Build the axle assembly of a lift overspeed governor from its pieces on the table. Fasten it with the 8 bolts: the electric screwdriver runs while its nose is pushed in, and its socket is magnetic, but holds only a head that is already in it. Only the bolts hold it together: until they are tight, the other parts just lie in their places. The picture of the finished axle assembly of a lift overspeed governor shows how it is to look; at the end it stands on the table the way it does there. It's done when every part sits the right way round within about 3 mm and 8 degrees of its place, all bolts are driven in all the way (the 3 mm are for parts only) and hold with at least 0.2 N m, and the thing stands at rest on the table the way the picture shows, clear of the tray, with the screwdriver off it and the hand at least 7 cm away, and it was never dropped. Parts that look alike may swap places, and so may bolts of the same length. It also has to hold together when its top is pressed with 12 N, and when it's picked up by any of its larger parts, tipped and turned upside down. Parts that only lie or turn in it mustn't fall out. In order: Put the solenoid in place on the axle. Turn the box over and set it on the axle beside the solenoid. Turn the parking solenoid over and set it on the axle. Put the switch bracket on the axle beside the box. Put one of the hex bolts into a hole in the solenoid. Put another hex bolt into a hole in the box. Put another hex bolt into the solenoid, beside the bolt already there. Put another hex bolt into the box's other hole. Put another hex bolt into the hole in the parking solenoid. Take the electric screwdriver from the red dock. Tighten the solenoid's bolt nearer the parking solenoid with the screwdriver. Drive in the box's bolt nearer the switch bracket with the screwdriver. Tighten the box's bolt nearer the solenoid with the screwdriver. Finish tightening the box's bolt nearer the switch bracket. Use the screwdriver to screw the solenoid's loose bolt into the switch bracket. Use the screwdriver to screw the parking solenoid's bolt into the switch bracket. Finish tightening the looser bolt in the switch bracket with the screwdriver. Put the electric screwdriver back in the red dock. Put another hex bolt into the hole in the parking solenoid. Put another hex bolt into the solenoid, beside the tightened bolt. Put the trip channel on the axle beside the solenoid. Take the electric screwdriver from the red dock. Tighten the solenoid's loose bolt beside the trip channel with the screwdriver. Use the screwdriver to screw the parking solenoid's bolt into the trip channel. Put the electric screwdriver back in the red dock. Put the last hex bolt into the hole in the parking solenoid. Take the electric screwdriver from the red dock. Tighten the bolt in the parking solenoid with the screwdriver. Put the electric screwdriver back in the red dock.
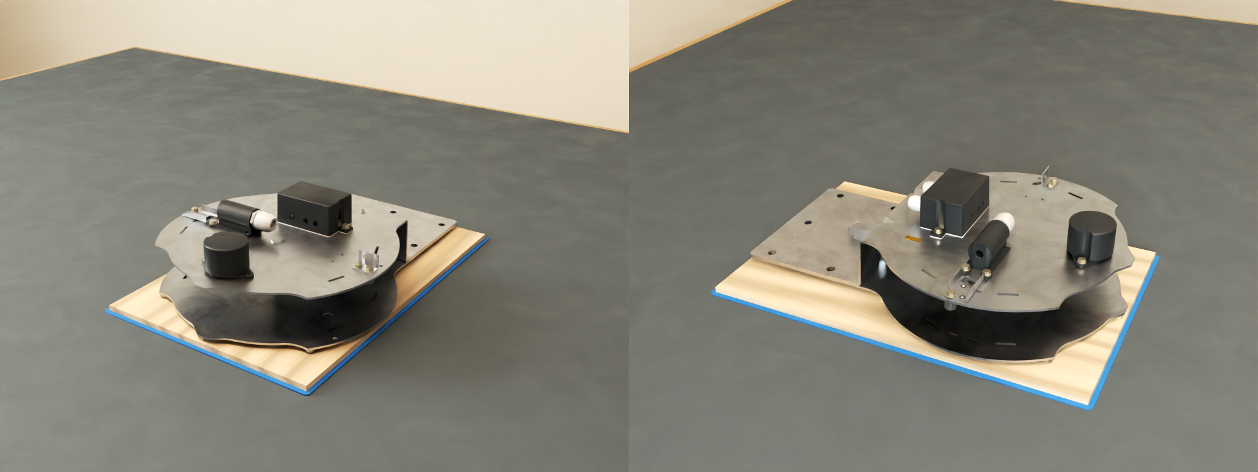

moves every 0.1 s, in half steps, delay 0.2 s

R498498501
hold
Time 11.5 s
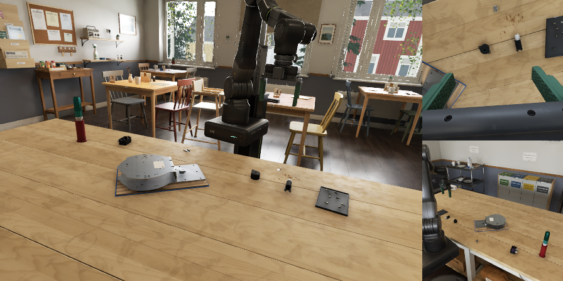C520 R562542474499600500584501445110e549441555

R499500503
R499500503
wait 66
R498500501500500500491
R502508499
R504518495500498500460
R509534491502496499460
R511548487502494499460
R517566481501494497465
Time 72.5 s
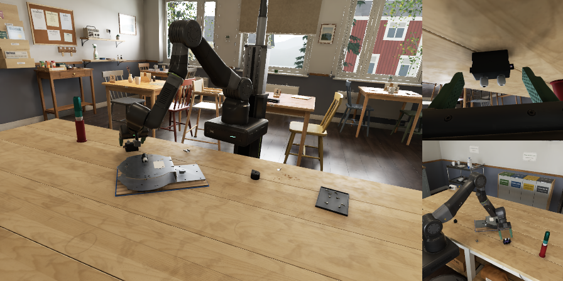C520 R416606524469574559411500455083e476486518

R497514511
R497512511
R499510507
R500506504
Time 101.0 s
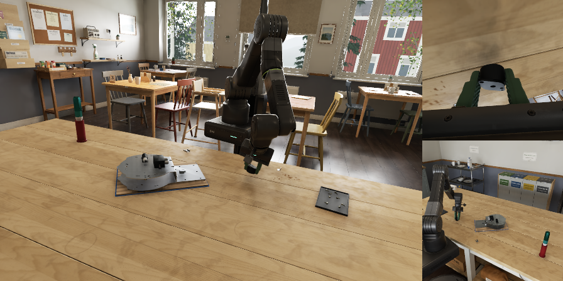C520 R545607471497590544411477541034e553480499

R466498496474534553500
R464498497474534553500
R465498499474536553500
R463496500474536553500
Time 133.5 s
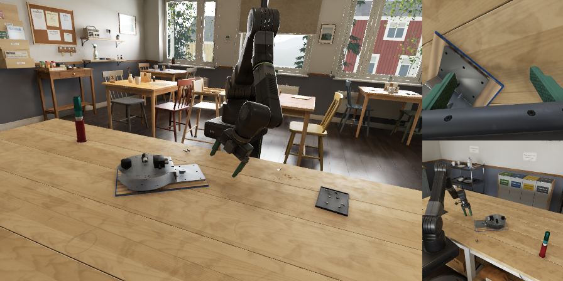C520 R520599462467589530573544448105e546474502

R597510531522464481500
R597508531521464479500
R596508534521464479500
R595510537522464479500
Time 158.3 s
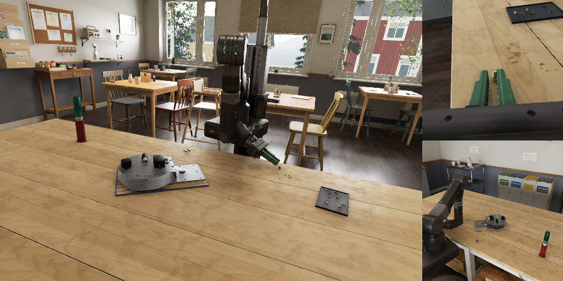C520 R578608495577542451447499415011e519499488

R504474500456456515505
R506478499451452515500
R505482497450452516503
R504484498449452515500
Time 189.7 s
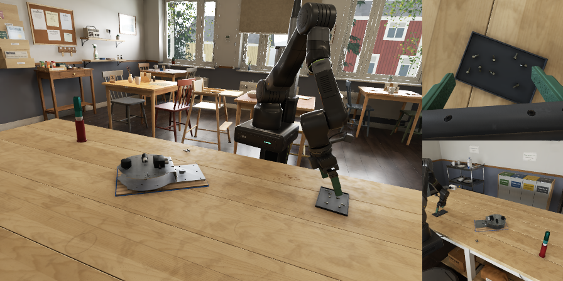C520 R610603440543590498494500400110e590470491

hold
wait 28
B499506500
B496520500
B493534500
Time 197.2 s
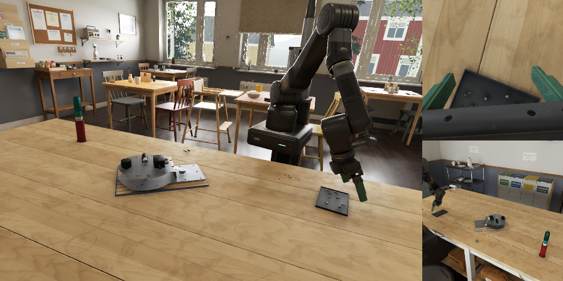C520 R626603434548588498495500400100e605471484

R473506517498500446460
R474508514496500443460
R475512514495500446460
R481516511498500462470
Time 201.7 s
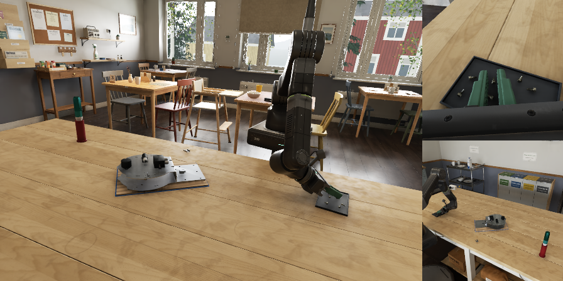C520 R617611439588548498498500400013e577493468

R499504503
hold
R498500501500500500497
R500498500500500500508
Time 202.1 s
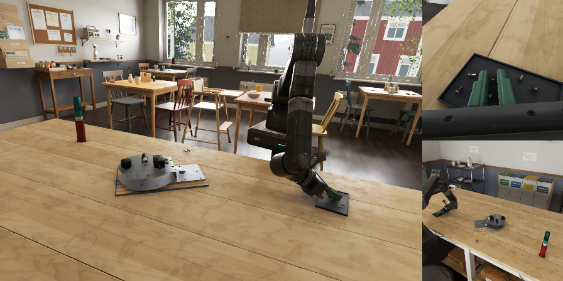C520 R617613439588548501501500400013e577495467

hold
hold
R499498503498500501497
hold
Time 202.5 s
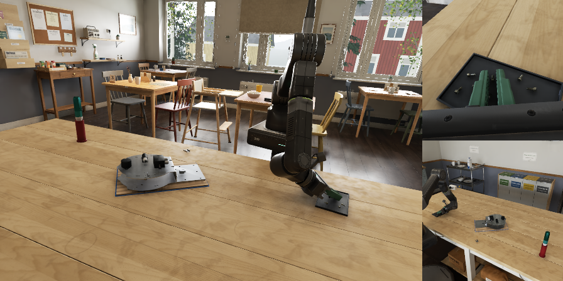C520 R617613439588548501501500400011e577495467

hold
hold
hold
hold
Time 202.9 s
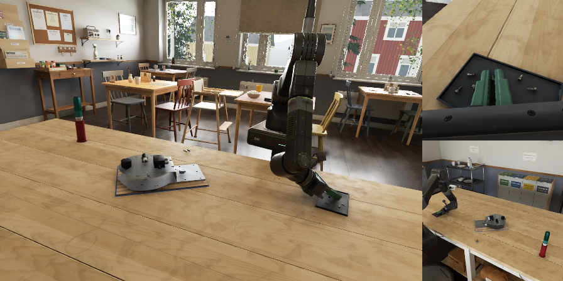C520 R617613439588548501501500400007e578495467

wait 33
R499498503500500500497
R499494503
R499488503
R496478502
R489468504
R474460507496496502500
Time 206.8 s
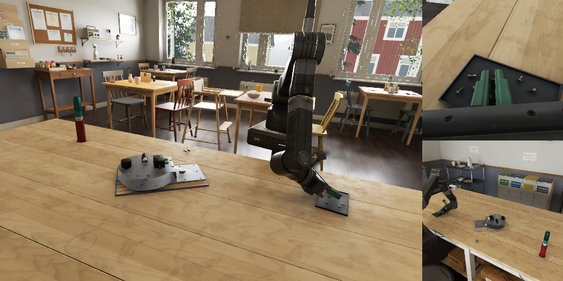C520 R617611439588548501501500400007e578494468

R459456513493492504500
R442454518489484509500
R426458523483478511500
R414466527482476512500
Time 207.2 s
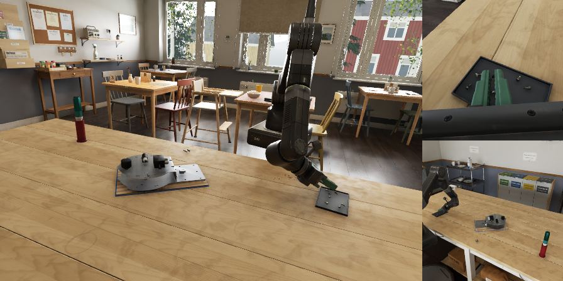C520 R610603441586550503505496400006e575487472

R405472530481474515500
R402476529479472516500
R399478528479472516500
R396480527479472516500
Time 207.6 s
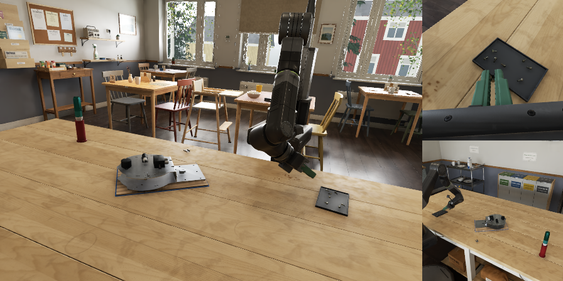C520 R591596446580560510524484404006e569480479

R395482528479472516500
R396486527479472516500
R396486527479472516500
R394486527479472516500
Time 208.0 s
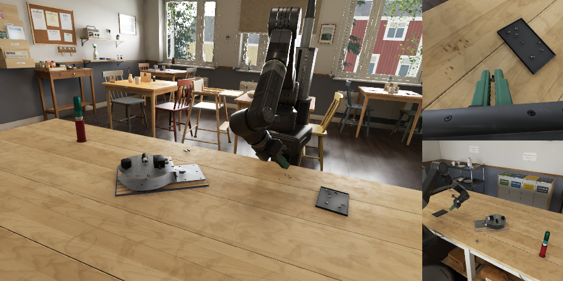C520 R569592452570570515545474414006e562475486

R394488527479474516500
R394490527479474516500
R395490526479472516500
R395492526479472516500
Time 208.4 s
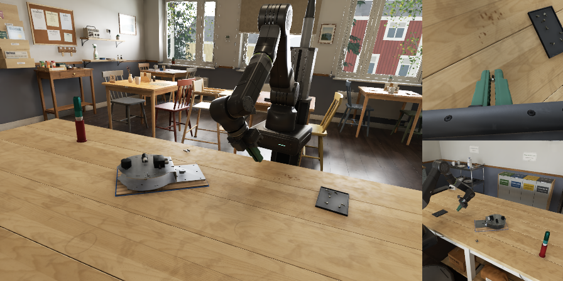C520 R546589457558580516563468430006e555472492

R397494525479472516500
R394494524477472517500
R394496524477472517500
R395496526480474518500
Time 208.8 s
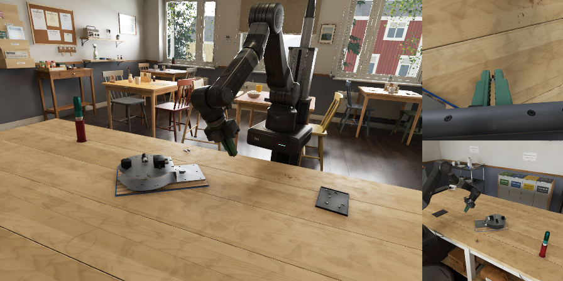C520 R524588462546588513579466450006e548471497

R397498525480474518500
R397498525479472516500
R396500523479472516500
R396502523479474516500
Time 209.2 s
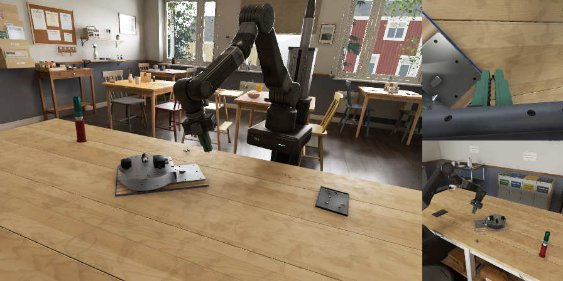C520 R501587467533594507591470472006e541471503

R398502522477474517500
R401502523477474517500
R401502523477472517500
R400506521480472518500
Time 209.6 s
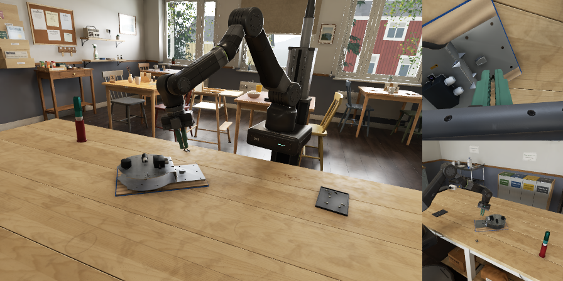C520 R478588472522597497597478496006e532474508

R400510521480474518500
R403512519477474517500
R409516518479474516500
R426522511484480513500
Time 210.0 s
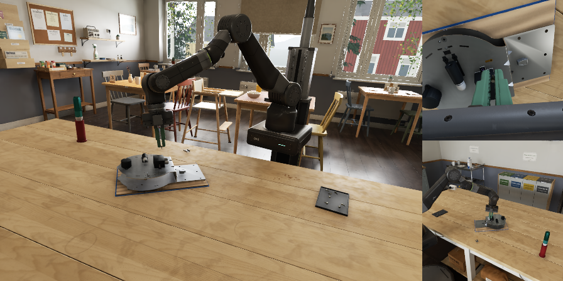C520 R456589476512598485598490518006e523479513

R444524506487486509500
R464522501492492507500
R479520500
R494514497
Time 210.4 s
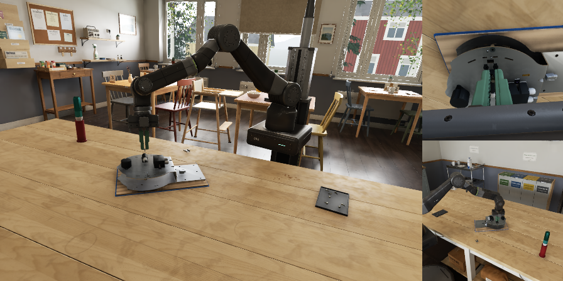C520 R441595479508597475595501532006e514488517

R500506496
R504502498
R503500501
hold
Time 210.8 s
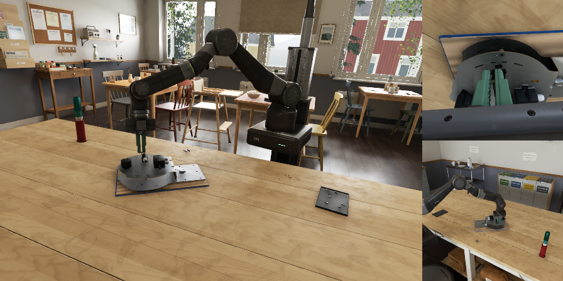C520 R439597478507597475594502533006e511492517

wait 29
R504500498
R505502497
R504506495
R503506496
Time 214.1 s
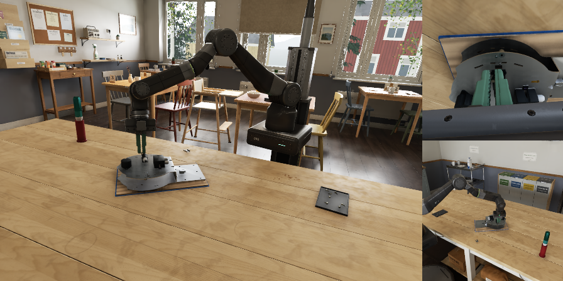C520 R439598478507597475595502533006e511492517

R504506498
R504504500
hold
hold
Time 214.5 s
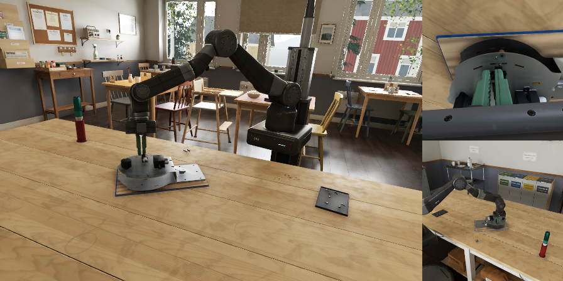C520 R439600477507597475595502533006e511493516

R502498499
R503498501
hold
hold
R501498502
hold
R502500499
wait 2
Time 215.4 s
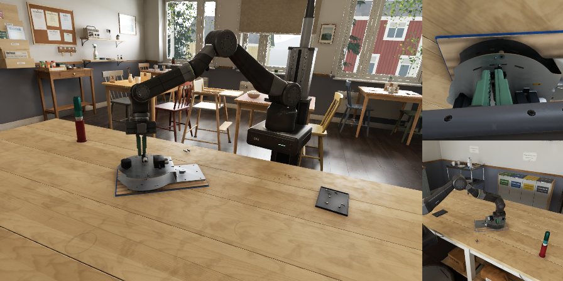C520 R439600477507597475595502533006e511493516

R503498501
hold
R503500501
hold
R503502501
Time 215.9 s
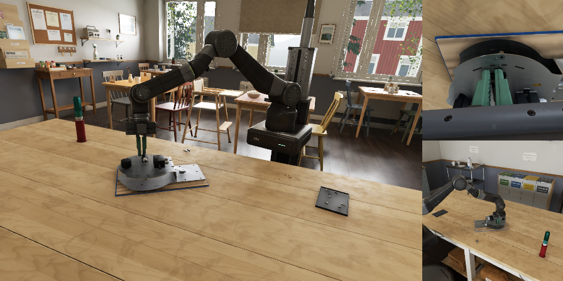C520 R439600477507597475595502533006e511493516

hold
hold
hold
hold
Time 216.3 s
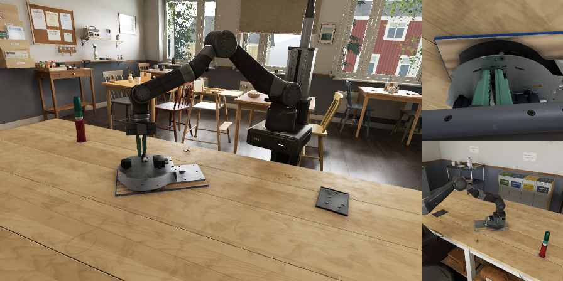C520 R439601477507597475595502533006e511494516

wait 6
R503498501500498500504
hold
hold
hold
hold
hold
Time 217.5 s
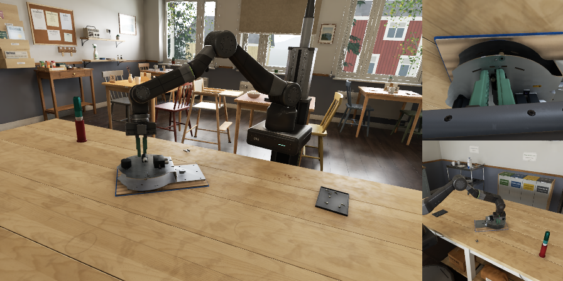C520 R439601477507597475594502533010e511494516

hold
hold
hold
hold
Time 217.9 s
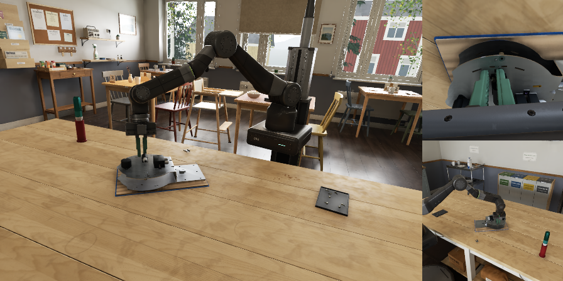C520 R439601477507597475594502533010e511494516

hold
hold
hold
hold
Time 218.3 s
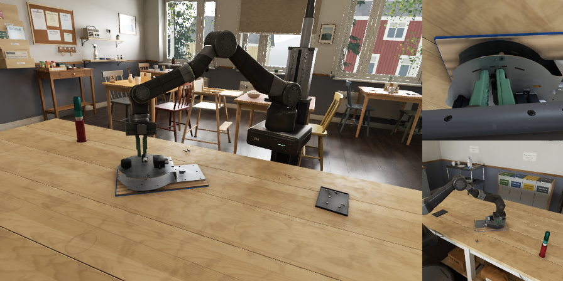C520 R439601477507597475594502533010e511494516

hold
hold
hold
hold
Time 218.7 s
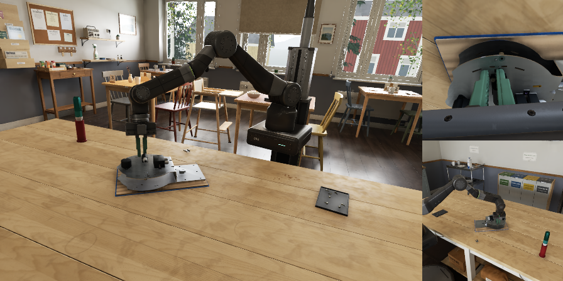C520 R439601477507597475594502533010e511494516

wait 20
R501494502
R501490502
R502482504
R506474506
R515466506500502500500
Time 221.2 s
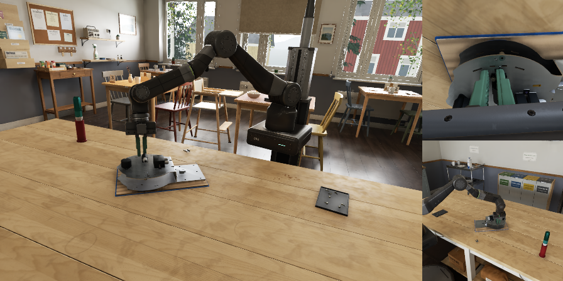C520 R439600477507597475594502533010e511493516

R529462502504504500500
R548460496511506499500
R566466491514510497500
R582472487519514497500
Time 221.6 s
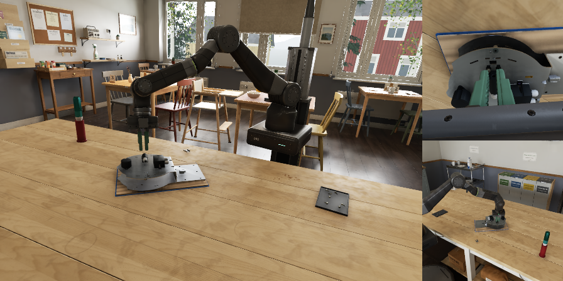C520 R442594478507597476595501532010e514488517

R593480483522514495500
R600484479526514493500
R600490479527516494500
R600492479525516495500
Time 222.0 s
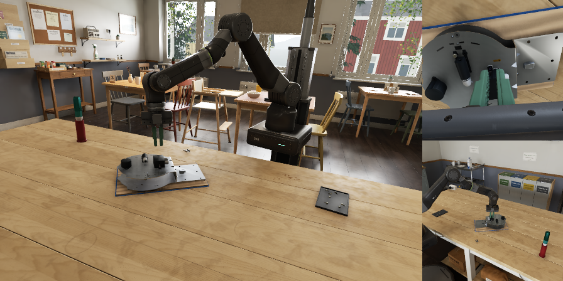C520 R458588475508599488597495523010e525478513

R603494480522516495500
R603496480524516494500
R603500480524516494500
R602502478524514494500
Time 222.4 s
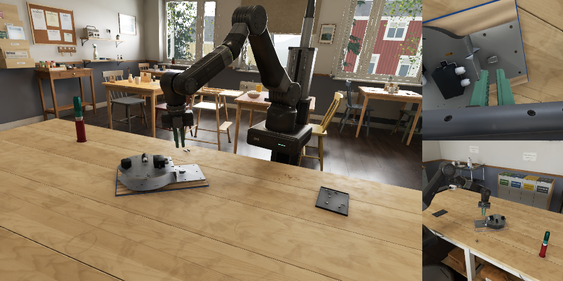C520 R480586471511599505599489509010e537472506

R603502480522514495504
R603502480522516495500
R605502479524516494500
R605504479524516494500
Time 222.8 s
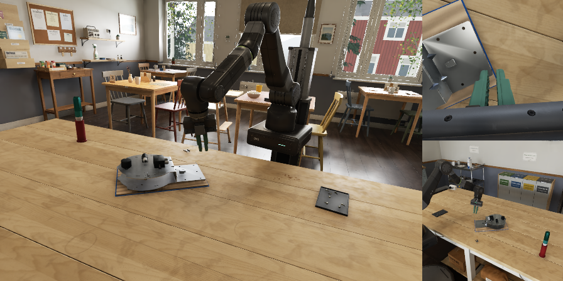C520 R502587466516596521599485496010e547470499

R603506480522516495505
R601506481522516495500
R602506478524516494497
R602506478523516492500
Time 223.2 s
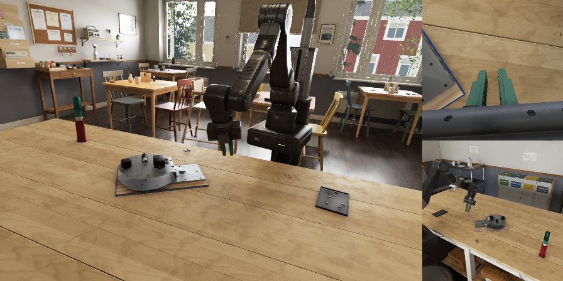C520 R524588461522591535597483481015e557472492

R600508479521514493500
R600508479522514495500
R602510478522516495500
R602512478521516493500
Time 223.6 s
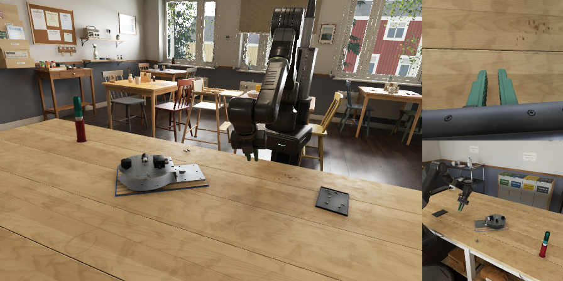C520 R546590456531583547593484467012e565476484

R602514478521516493500
R600516479524516494500
R600516479524516494500
R598518478522516495500
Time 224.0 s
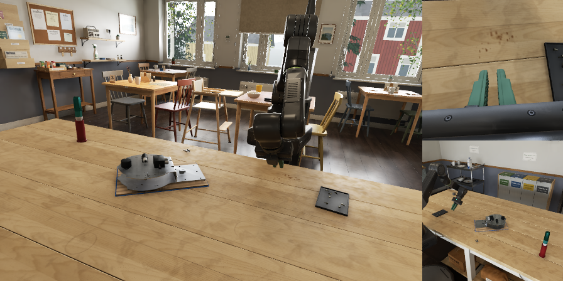C520 R568592451539573556588487455012e574482476

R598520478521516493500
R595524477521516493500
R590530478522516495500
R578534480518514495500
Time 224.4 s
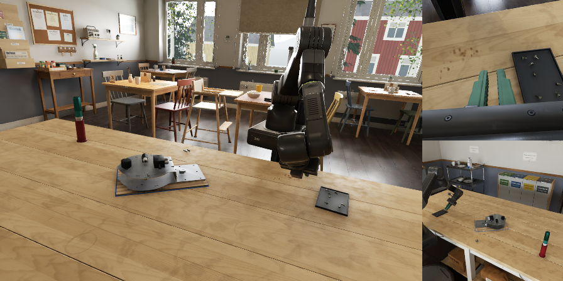C520 R589596446549561563582493443012e583491468

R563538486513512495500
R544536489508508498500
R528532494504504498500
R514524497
